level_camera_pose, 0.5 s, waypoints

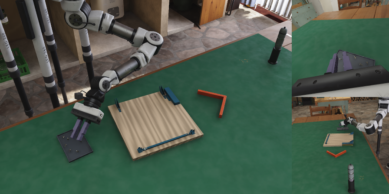R -258 834 701, -36 48 -80, -91 1 42, 17. Base. Camera 896, 0 67 74, 100 0 0
R435708425464548420409501542017 B500500500

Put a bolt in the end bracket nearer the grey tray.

R430717425463547420409500542017
